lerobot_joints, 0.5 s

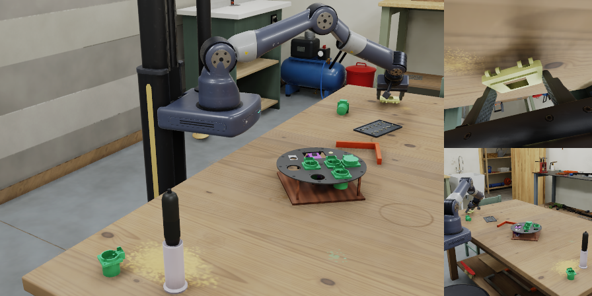R joints -32 78 37 47 57 -92, 578 491 32, -12 66 -75, -98 -18 0, 73. Torso joints 467. Base. Camera 782 -1637 652, -37 85 -38, 92 39 -2
{"j1.pos": -32.3, "j2.pos": 77.8, "j3.pos": 37.0, "j4.pos": 47.4, "j5.pos": 57.1, "j6.pos": -92.0, "grip.pos": 66, "t1.pos": 466.8, "forward.pos": 0.0, "left.pos": 0.0, "turn_left.pos": 0.0}

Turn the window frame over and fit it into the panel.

{"j1.pos": -32.6, "j2.pos": 65.1, "j3.pos": 45.5, "j4.pos": 31.6, "j5.pos": 65.8, "j6.pos": -73.3, "grip.pos": 57, "t1.pos": 466.8, "forward.pos": 0.0, "left.pos": 0.0, "turn_left.pos": 0.0}
